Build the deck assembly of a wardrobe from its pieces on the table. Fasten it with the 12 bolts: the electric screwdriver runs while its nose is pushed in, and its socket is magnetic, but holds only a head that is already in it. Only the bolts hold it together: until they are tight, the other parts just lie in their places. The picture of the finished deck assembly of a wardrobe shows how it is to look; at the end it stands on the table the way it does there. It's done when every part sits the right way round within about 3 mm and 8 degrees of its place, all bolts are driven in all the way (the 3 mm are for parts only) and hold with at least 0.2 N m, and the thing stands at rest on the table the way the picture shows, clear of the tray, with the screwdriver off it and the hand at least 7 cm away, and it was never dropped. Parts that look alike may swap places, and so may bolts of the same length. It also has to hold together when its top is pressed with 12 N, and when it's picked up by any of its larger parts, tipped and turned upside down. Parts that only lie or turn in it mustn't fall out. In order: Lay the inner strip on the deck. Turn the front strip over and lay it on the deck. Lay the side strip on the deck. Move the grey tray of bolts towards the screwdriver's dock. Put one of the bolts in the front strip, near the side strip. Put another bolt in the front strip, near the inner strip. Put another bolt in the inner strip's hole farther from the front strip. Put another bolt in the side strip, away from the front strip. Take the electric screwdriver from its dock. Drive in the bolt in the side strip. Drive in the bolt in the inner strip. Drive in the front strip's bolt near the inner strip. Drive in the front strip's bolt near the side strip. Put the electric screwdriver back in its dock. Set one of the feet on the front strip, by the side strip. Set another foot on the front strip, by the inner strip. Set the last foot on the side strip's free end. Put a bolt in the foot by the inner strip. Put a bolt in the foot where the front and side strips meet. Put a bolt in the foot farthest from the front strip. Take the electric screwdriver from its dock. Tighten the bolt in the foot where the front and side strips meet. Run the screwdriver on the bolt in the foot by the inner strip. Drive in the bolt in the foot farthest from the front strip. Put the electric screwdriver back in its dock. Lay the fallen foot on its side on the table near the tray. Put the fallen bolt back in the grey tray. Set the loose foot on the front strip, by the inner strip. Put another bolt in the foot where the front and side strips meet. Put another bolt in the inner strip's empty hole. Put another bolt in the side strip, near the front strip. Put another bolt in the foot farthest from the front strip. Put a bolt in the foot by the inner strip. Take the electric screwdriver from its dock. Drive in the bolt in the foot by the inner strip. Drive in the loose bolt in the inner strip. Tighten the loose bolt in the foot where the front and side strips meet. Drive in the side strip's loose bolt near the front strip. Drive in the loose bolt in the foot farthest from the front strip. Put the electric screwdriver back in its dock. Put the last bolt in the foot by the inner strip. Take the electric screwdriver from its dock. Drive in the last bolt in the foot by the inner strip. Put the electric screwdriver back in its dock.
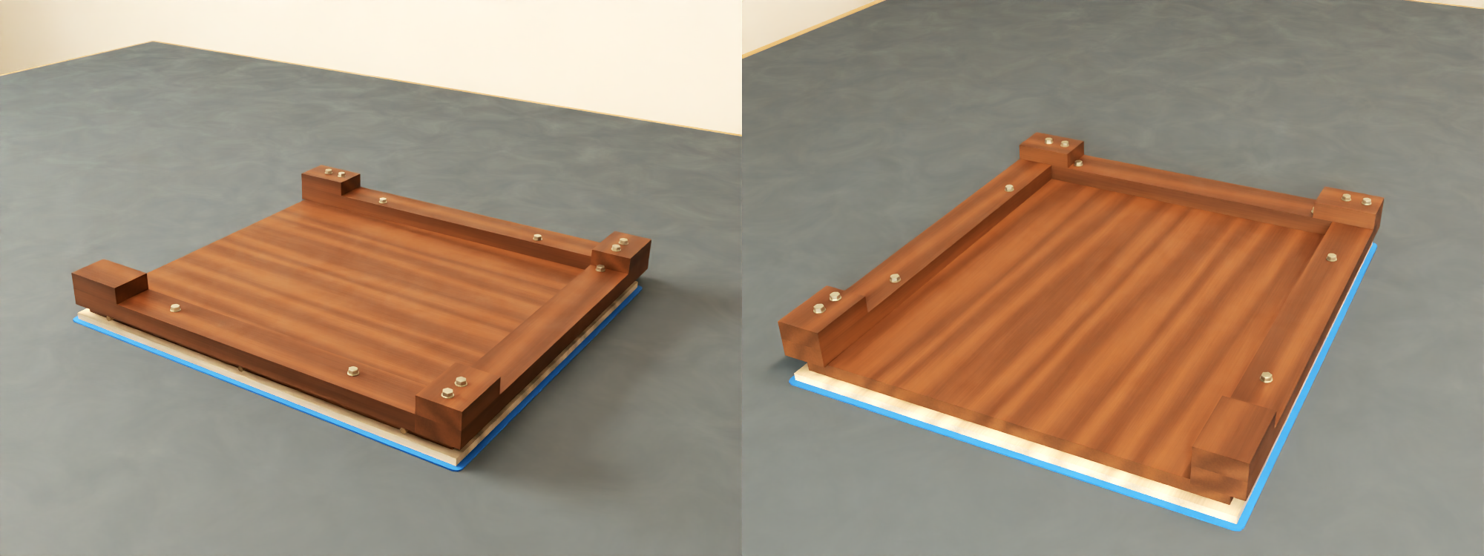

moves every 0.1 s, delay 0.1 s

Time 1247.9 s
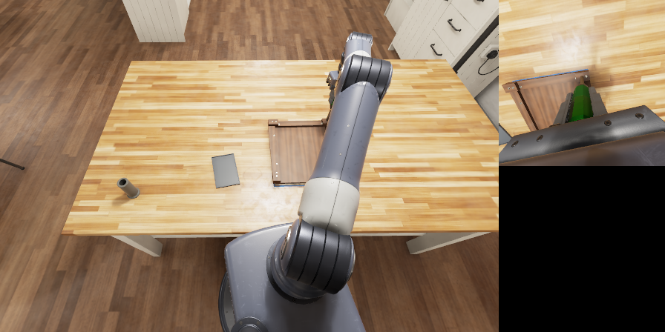C559 R591669426500600499599500516029e564585351

hold
hold
hold
hold
